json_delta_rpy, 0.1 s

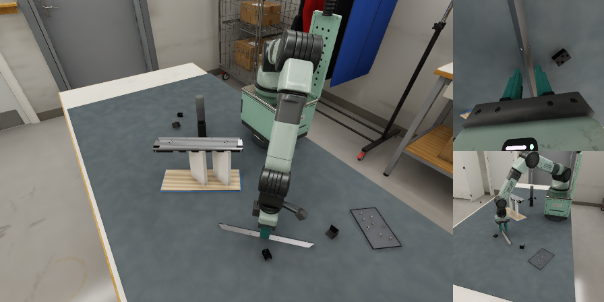R 363 382 794, 0 0 -100, 73 69 0, 29. Camera 703 676 1482, -42 -64 -65, -84 55 0

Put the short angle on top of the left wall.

{"arm": {"position": {"x": 0.2, "y": -0.1, "z": -1.0}, "rotation": {"roll": -0.2, "pitch": 0.1, "yaw": -0.1}}}
